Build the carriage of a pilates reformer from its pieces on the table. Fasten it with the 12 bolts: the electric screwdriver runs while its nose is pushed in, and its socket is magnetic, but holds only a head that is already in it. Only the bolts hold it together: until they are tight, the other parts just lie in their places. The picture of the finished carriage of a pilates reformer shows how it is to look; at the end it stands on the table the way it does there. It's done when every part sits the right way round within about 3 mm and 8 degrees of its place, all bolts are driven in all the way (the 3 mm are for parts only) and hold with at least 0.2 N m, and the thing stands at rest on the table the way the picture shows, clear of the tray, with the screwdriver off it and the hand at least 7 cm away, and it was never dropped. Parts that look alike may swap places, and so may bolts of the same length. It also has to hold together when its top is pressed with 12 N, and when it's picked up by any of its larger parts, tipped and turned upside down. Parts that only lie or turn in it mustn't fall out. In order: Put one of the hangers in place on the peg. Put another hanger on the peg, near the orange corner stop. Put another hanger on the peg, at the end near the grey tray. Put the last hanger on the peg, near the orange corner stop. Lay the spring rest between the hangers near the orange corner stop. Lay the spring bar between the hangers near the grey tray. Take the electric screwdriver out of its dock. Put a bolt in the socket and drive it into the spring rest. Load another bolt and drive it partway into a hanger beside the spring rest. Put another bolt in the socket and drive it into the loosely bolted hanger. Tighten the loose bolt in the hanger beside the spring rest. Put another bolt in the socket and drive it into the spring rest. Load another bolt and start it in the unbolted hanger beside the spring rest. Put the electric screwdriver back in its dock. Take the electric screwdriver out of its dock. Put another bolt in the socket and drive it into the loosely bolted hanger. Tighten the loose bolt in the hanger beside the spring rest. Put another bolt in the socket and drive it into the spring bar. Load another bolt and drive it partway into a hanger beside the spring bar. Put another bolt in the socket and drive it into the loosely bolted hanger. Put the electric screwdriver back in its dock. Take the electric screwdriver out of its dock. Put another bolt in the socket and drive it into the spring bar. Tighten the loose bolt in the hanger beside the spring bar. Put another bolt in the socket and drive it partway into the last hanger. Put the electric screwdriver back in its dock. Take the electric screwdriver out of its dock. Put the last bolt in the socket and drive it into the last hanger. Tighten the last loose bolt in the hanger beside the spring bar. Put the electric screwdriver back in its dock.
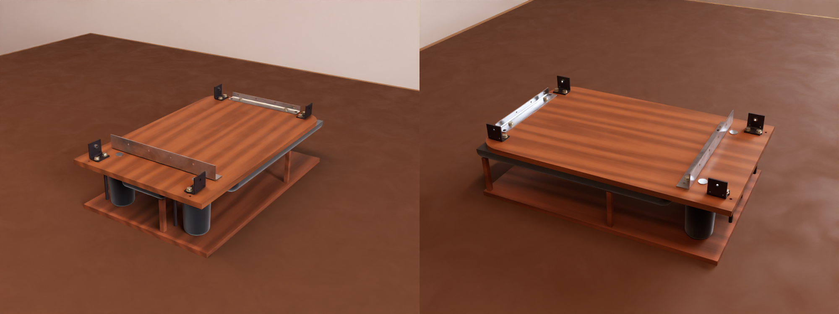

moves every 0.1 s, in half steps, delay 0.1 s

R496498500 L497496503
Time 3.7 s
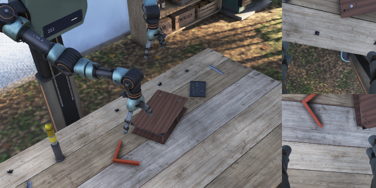C539 R474750509499600500567500574126t500425646i512574647m488574647e404691545 L497742640500600500433500426126t500575645i512426647m488426647e478652710

hold
hold
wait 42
R497490501e502488496 L496488500e497498501
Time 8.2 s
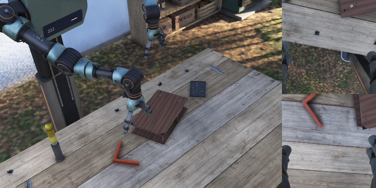C539 R474751509499600500567501574126t500425646i512574647m488574647e404691545 L497742640500600500433500426126t500575645i512426647m488426647e478651710

R497474501e502472496 L496474500e497482501
R496458500e502456496 L497458503e499462502
R496452500e501448498 L496450505e499454502
R496454500e502448496 L494452504e497456501
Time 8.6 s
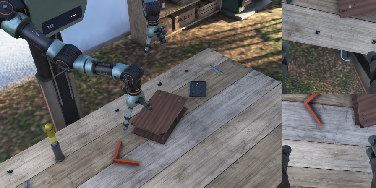C539 R475743509499600500567501574126t500425646i512574647m488574647e404684546 L497734639500600500433500426126t500575645i512426647m488426647e478644710

R496464500e502458496 L494464504e497466501
R496480500 L497478503e497482501
hold
hold
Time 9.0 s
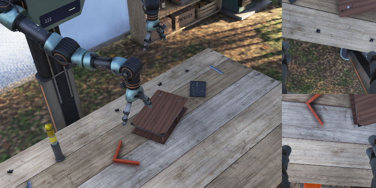C539 R474738509499600500567501574126t500425646i512574647m488574647e404678545 L497729640500600500433500426126t500575645i512426647m488426647e478639710

hold
hold
hold
hold
hold
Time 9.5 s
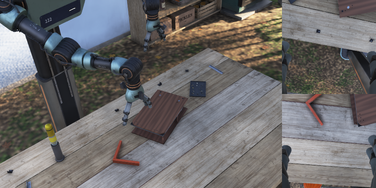C539 R474738509499600500567501574126t500425646i512574647m488574647e404679546 L497729640500600500433500426126t500575645i512426647m488426647e478639710

hold
B500500495
B500500481
B500500464
B500500454
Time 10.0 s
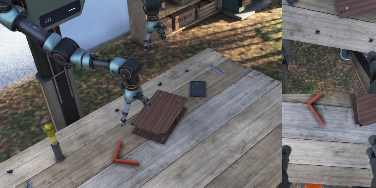C539 R470738505499600500570501571126t500425646i512574647m488574647e399678544 L498729635500600500430500429126t500575645i512426647m488426647e483639703

B500500456
B500500468
R497496503 B500500486
hold
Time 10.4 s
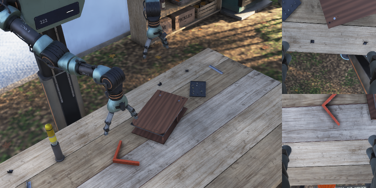C539 R456738493499600500578500563126t500425646i512574647m488574647e391679541 L498729619500600500422500437126t500575645i512426647m488426647e490639692

hold
hold
hold
hold
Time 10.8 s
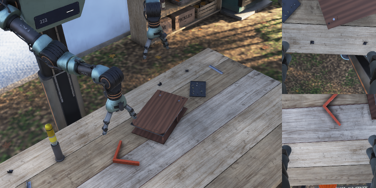C539 R456738494499600500578501563126t500425646i512574647m488574647e392678541 L499729620500600500422500437126t500575645i512426647m488426647e490639692

hold
hold
hold
hold
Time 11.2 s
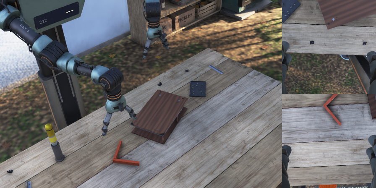C539 R456738493499600500578501563126t500425646i512574647m488574647e392678541 L498729620500600500422500437126t500575645i512426647m488426647e490639692

hold
hold
hold
hold
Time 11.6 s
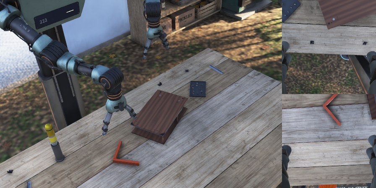C539 R456738494499600500578501563126t500425646i512574647m488574647e392678541 L499729620500600500422500437126t500575645i512426647m488426647e490639692

hold
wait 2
L495496502
L492498499497500501500
L485500494494500504500
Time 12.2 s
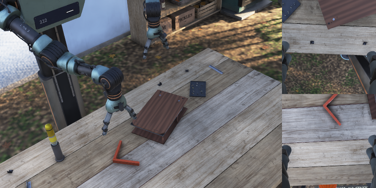C539 R456738494499600500578501563126t500425646i512574647m488574647e392678541 L498729620500600500422500437126t500575645i512426647m488426647e490640692

L479502489492498510500
L471502481488498513500
L464502477483498515500e496512505
L458502472481496516500e500498500
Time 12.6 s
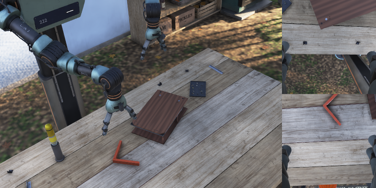C539 R456738494499600500578501563126t500425646i512574647m488574647e392678541 L493730616492599492423489437126t500575645i512426647m488426647e489642693

L452500463477494519500
L449496455473492523500
L451492452470490525500
L452488448466486525500
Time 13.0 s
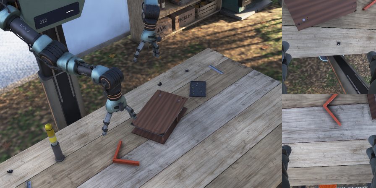C539 R456738494499600500578501563126t500425646i512574647m488574647e392678541 L484730607478594474430466437126t500575645i512426647m488426647e487646695

L454480444463482526500
L460474440463478526500
L469468438461474525500
L481462440460468524500
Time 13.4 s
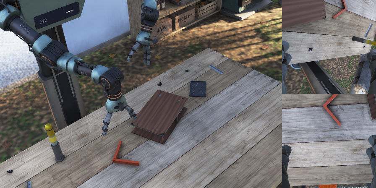C539 R456738494499600500578501563126t500425646i512574647m488574647e392678541 L474726593467578447448438441126t500575645i512426647m488426647e484650697

L497460445462462523500
L512460449465458522500
L529460456465452522500
L547464465468448519500
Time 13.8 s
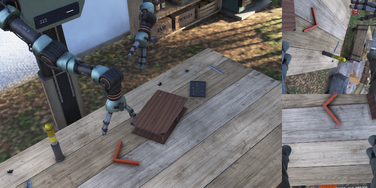C539 R456738494499600500578501563126t500425646i512574647m488574647e392678541 L476717581475553419478415451126t500575645i512426647m488426647e481653699

L563472478473444517500
L577478491477438519500
L586490507484434517500
L591504525491432518500e477522508
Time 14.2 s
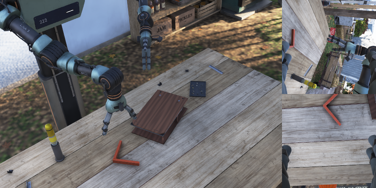C539 R456738494499600500578501563126t500425646i512574647m488574647e392679541 L492712576508535407510407465126t500575645i512426647m488426647e476659702

L588520543499432519500
L583538562506430522500
L566552577512434524500
R496498500 L549562585519436527500
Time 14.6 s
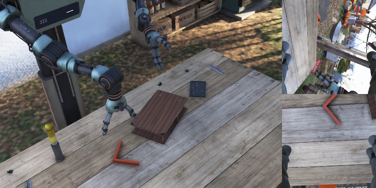C539 R456738494499600500578501563126t500425646i512574647m488574647e392678541 L512719586547541422539411478126t500575645i512426647m488426647e471664704

L534570592521438533500
L518568587519442538500
L509558577514444540500
L500546563509448541500
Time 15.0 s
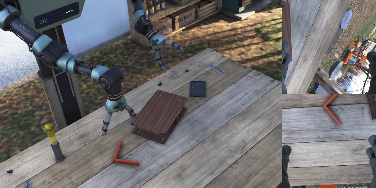C539 R456738494499600500578501563126t500425646i512574647m488574647e392678541 L520734606562564455569428491126t500575645i512426647m488426647e468667704

L494540552504448543500
L490530541500450541500
L487522531497452538500
L483514525498454536500
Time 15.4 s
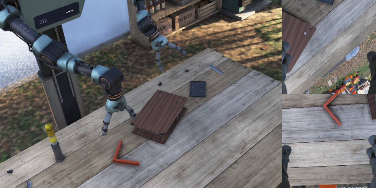C539 R456738494499600500578501563126t500425646i512574647m488574647e392678541 L519743617551583479586453520126t500575645i512426647m488426647e470669701

L476510521498456536500
L474506515500462532500
L473502513500464530500
L472500510501468529500
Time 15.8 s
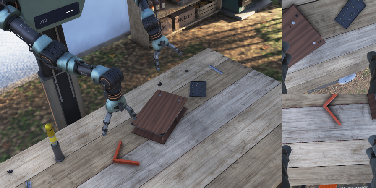C539 R456738494499600500578501563126t500425646i512574647m488574647e392678541 L514746621532594491584476548126t500575645i512426647m488426647e472670699

L471496507502472527500
L472494506501476524500
L474492505502478522500
L478492502503482519500
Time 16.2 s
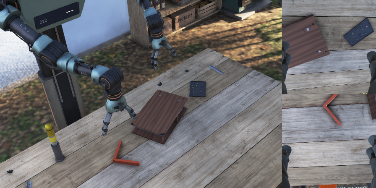C539 R456738494499600500578501563126t500425646i512574647m488574647e392678541 L508746623514599497576491564126t500575645i512426647m488426647e474670697

L478492500502486516500
L480492501501488513500
L486492503502490512500
L488494502501494507500
